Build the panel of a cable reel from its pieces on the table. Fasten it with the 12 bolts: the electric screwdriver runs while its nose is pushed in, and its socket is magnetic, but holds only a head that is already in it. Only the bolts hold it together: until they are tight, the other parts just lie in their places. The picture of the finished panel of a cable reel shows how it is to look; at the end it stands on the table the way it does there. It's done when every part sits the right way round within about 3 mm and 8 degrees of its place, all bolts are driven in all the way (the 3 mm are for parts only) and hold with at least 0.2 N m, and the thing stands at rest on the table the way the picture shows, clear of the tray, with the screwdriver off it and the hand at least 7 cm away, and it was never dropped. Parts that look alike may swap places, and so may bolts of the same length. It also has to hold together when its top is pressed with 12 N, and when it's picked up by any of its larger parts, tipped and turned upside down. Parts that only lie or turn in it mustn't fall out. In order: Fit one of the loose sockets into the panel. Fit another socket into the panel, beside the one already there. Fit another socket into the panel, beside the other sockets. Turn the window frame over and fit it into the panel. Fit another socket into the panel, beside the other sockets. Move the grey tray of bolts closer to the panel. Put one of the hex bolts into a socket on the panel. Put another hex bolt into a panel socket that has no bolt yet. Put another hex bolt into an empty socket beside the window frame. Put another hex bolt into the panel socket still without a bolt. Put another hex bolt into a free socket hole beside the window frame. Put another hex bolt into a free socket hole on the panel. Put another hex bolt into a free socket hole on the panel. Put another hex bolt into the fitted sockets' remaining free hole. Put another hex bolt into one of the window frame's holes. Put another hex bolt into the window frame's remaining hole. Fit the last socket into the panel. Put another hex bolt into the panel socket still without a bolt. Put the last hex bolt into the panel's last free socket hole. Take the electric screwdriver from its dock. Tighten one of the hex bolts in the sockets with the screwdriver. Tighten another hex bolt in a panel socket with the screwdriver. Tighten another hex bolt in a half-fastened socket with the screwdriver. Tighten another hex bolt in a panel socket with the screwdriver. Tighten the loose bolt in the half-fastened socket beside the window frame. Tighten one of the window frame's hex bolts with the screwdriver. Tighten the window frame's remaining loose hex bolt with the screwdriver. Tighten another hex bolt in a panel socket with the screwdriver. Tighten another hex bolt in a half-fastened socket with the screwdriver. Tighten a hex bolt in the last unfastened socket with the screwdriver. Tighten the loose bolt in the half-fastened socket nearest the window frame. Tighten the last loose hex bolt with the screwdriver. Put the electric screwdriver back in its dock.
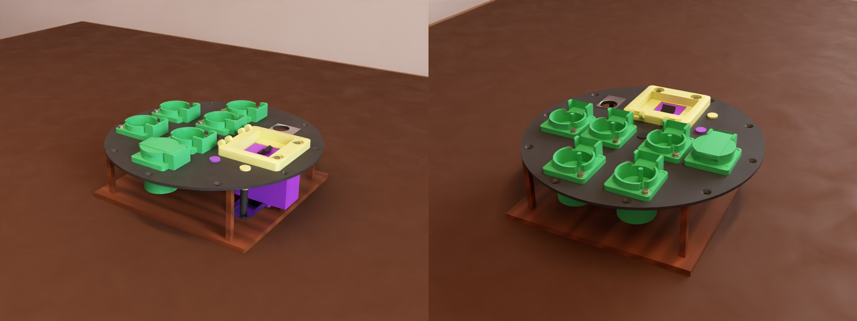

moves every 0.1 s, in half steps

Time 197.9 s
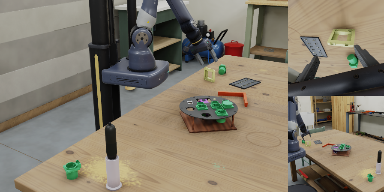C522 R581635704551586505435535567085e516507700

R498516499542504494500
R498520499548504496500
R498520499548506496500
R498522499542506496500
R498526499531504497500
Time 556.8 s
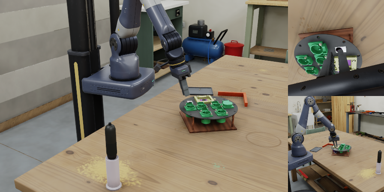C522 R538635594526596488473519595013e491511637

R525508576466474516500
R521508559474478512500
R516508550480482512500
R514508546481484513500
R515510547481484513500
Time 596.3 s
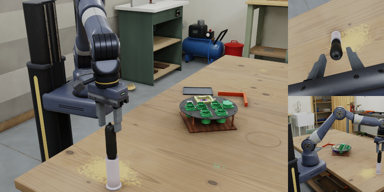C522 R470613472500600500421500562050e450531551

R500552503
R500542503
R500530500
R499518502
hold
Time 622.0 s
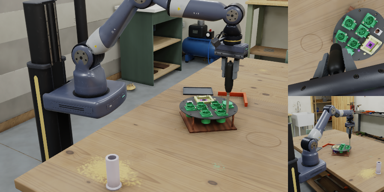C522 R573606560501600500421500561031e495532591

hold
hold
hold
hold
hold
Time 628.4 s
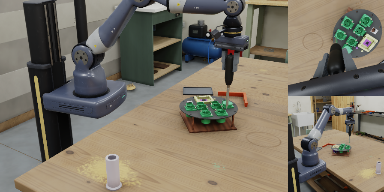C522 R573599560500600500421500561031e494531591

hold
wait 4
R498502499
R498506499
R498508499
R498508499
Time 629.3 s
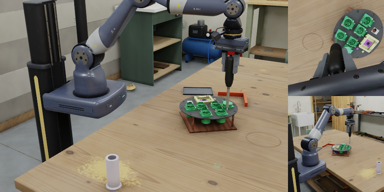C522 R573600560501600500421500561031e495531591

R498508499
R498508499
R499508502
R499510502
R497506500
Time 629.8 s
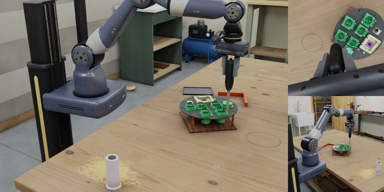C522 R574604560500600500421500561031e495532591

R497502500
R498500499
R498502499
R497502500
R497502500
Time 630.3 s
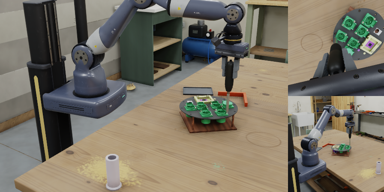C522 R574605560500600500421500561031e495532591

R497502500
R497502500
R497502500
hold
hold
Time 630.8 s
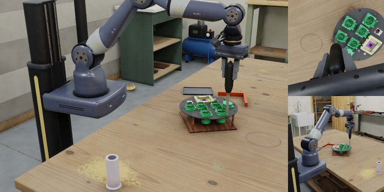C522 R574606560500600500421500561031e496532591

hold
hold
hold
R498498499
hold
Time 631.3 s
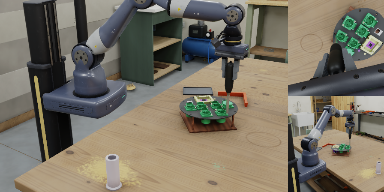C522 R574606560500600500421500561031e496532591

hold
R497496500
hold
hold
hold
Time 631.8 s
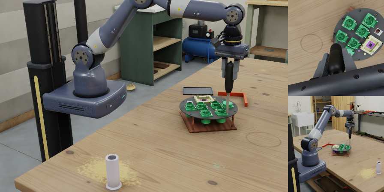C522 R574606560500600500421500561031e496532591

hold
hold
R498500499
R498506499
R497514500
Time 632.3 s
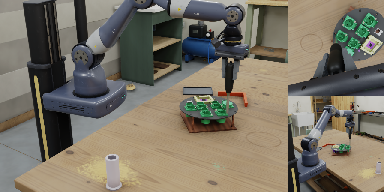C522 R574606560501600500421500561031e496532590

R497518500
R497514500
hold
hold
hold
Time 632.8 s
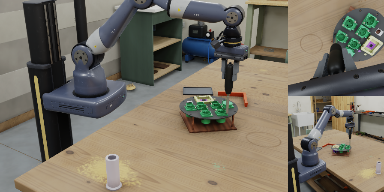C522 R573607560501600500421500561031e496532590

hold
R498510499
R500512500
hold
R500512500
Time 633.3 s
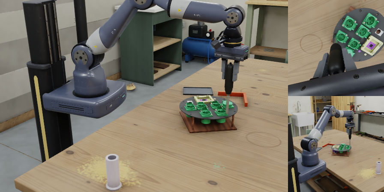C522 R574608560500600500421500561031e496533590

hold
R498512499
hold
hold
hold
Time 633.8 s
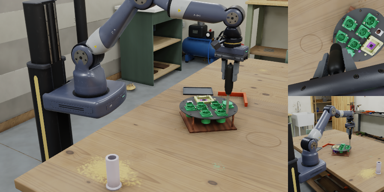C522 R574608560500600500421500561031e496533590

R500512500
hold
hold
hold
R498512499
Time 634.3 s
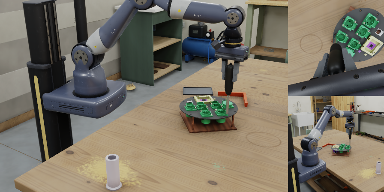C522 R574608560500600500421500561031e496533590

hold
hold
hold
hold
R500512500
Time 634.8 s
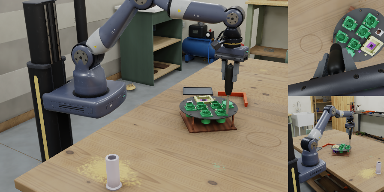C522 R574608560500600500421500561031e496533590

hold
hold
hold
R498512499
hold
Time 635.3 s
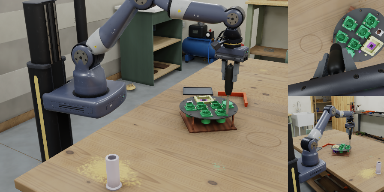C522 R574608560500600500421500561031e496533590

hold
hold
hold
R500512500
hold
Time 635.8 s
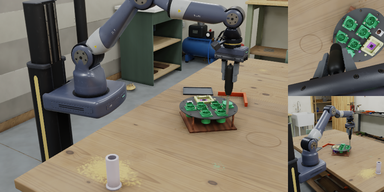C522 R574608560500600500421500561031e496533590

hold
hold
hold
hold
hold
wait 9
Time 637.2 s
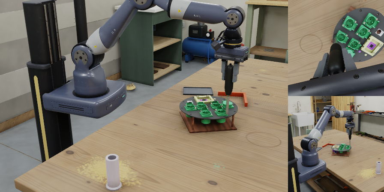C522 R574608560500600500421500561031e496533590

hold
hold
hold
hold
hold
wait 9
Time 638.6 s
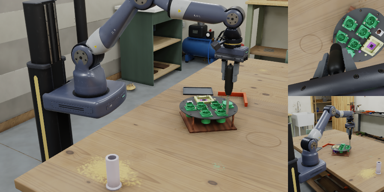C522 R574608560500600500421500561031e496533590

hold
hold
hold
hold
hold
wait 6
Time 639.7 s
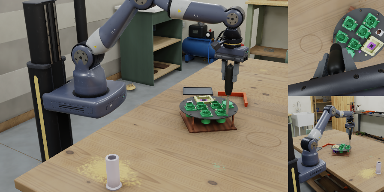C522 R574608560500600500421500561031e496533590

hold
hold
hold
hold
hold
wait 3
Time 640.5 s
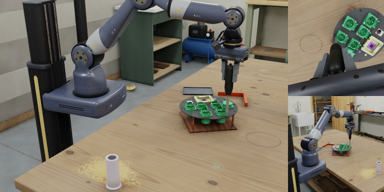C522 R574608560500600500421500561031e496533590

hold
hold
hold
R498508499500498500500
R500502500500492500500
R500494500500490500500
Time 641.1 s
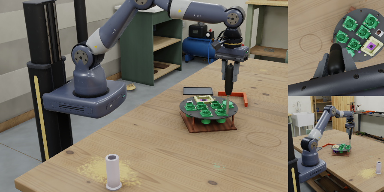C522 R574608560500600500420500559031e496533590

R498490499
R497484500
R497470500
R492464504
R484474510498502499500
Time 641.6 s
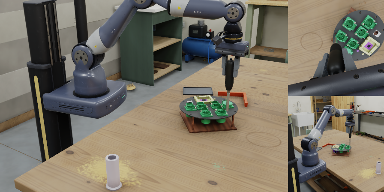C522 R573603560500600500418500557031e495532591

R472484518500504500500
R462490526500506500500
R464498524500506500500
R470506520500506500500
R481512513
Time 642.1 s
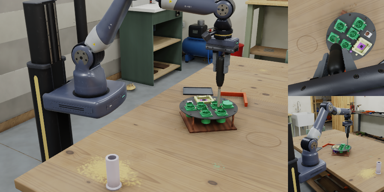C522 R565602566500600500421500561031e488524595

R489512507
R496506502
hold
hold
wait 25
R497498500
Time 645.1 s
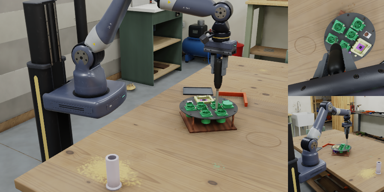C522 R565604567500600500421500562031e487524595

R497502500
R496504502
R497504500
R497502500
hold
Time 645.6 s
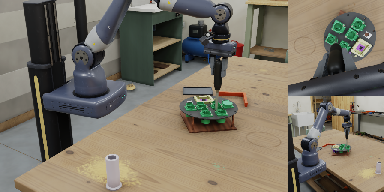C522 R564606567500600500421500562031e488524595

R497498500
hold
R499498502
hold
R499496502
hold
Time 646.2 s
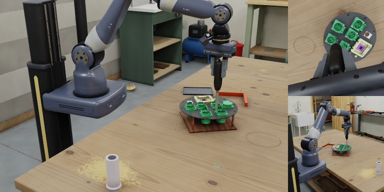C522 R565606567500600500421500562031e488524595

hold
hold
hold
hold
hold
hold
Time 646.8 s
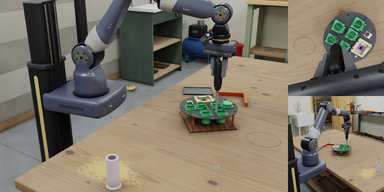C522 R565606567500600500421500562031e488524595

hold
hold
R497500500
R497504500
R497510500
R499516502
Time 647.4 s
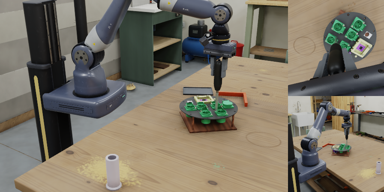C522 R564607567500600500421501562031e488524595

R499516502
hold
hold
hold
hold
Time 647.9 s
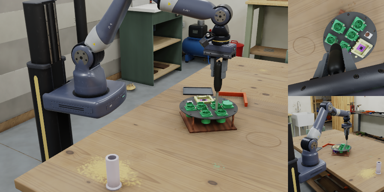C522 R565607567500600500421500562031e488524595

hold
R498512499
R498512499
hold
R498512499
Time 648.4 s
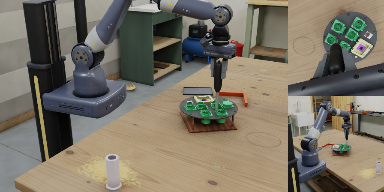C522 R565608567500600500421500562031e488524595

hold
R500512500
hold
R498512499
hold
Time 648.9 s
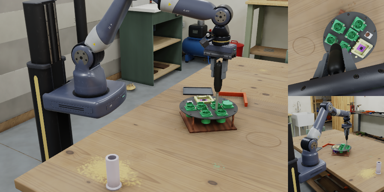C522 R565608567500600500421500562031e489525595

R498512499
R498512499500500500500
hold
hold
R497512500
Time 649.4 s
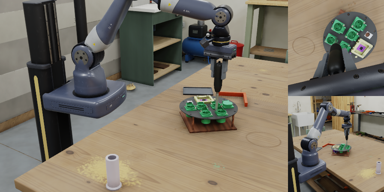C522 R565608567500600500421500562031e489525595

hold
hold
R500512500
hold
hold
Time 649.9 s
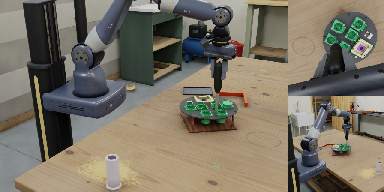C522 R565608567500600500421500562031e489525595

R497512500
hold
R498512499
hold
hold
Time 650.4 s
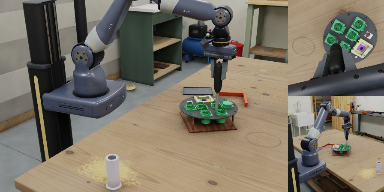C522 R565608567500600500421500562031e489525595

R497512500
hold
hold
hold
hold
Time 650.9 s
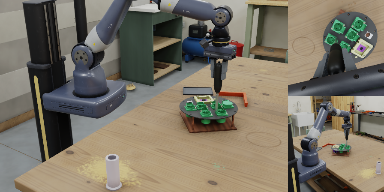C522 R565608567500600500421500562031e489525595

hold
hold
hold
hold
hold
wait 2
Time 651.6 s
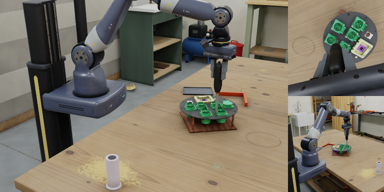C522 R565608567500600500421500562031e489525595

hold
hold
hold
hold
hold
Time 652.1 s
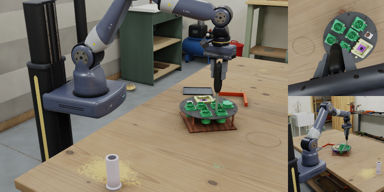C522 R565608567500600500421500562031e489525595

hold
hold
hold
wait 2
R498506499500494500500
R497498500500490500500
